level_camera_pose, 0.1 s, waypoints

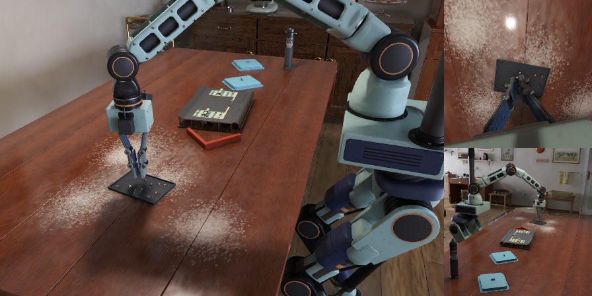R -215 506 787, 1 100 2, 100 -1 -4, 6. Base. Camera 554, 0 49 87, 100 0 0
R446627447501600502600499496006 B500500500

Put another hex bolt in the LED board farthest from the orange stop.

R449622457505600493599494488000
